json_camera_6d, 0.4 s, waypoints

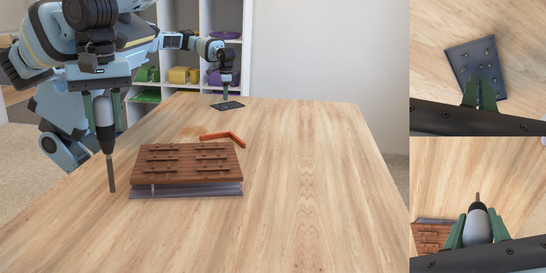R -194 -25 681, 1 93 38, -94 14 -32, 36. L 103 -193 1734, 1 92 38, -1 -38 92, 6. Base. Camera 1286, -1 -93 -38
{"right": {"position": [-0.194, -0.025, 0.681], "rotation": [0.345, 0.354, -0.869, -0.939, 0.136, -0.317], "gripper": 0.036}, "left": {"position": [0.103, -0.193, 1.734], "rotation": [-1.000, 0.012, -0.010, -0.014, -0.382, 0.924], "gripper": 0.006}, "base": [0.000, 0.000, 0.000]}

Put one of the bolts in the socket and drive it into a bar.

{"right": {"position": [-0.194, -0.027, 0.681], "rotation": [0.345, 0.354, -0.869, -0.939, 0.136, -0.317], "gripper": 0.001}, "left": {"position": [0.100, -0.189, 1.737], "rotation": [-0.980, -0.068, 0.187, 0.199, -0.375, 0.905], "gripper": 0.008}, "base": [0.000, 0.000, 0.000]}
